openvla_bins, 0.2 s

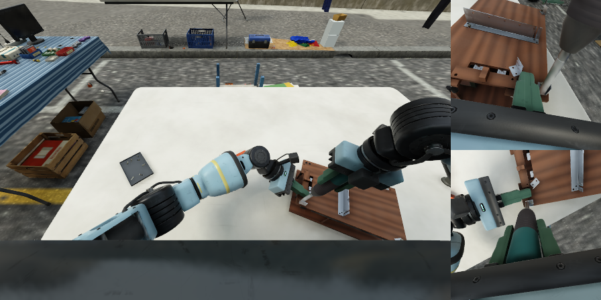R 267 84 409, -13 55 82, 90 41 -13, 34. L 265 145 540, 81 57 12, -42 71 -57, 0. Base. Camera 608, 0 -62 -78

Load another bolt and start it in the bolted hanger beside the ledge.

128 128 128 128 128 128 1 128 128 128 128 128 128 0 128 128 128
